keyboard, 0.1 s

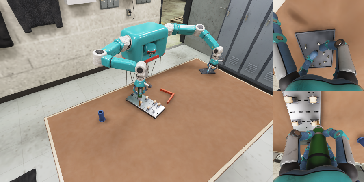R 23 740 854, -2 100 -2, -100 -2 -6, 27, tips 0 -21 121, 22 0 122, 0 19 123, -19 0 122. L 788 869 1380, 0 100 0, 69 0 -72, 10, tips 0 11 111, 96 0 108, 0 -12 111, -90 0 114. Base. Camera 895, 0 65 76, 100 0 0

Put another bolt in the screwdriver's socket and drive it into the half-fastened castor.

R> x14
